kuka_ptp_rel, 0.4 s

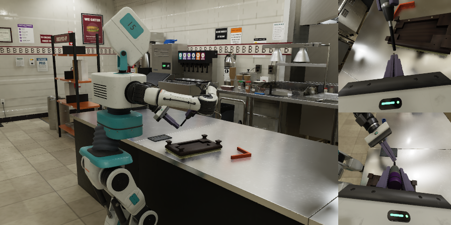R joints 76 49 -71 96 -66 68 -43, 489 -85 212, 0 70 -71, 99 -7 -7, 33. L joints 65 47 -87 125 -149 49 18, 484 35 111, 57 -51 -64, -82 -41 -40, 2. Torso joints 332. Base. Camera -669 -1424 588, 58 79 -20, 80 -60 0

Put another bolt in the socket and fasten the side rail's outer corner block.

R: PTP_REL {A1 0.76, A2 -0.51, A3 -0.92, A4 0.15, A5 0.17, A6 -0.74, A7 9.19}
R: GRIP(0.3)
L: GRIP(0.0)
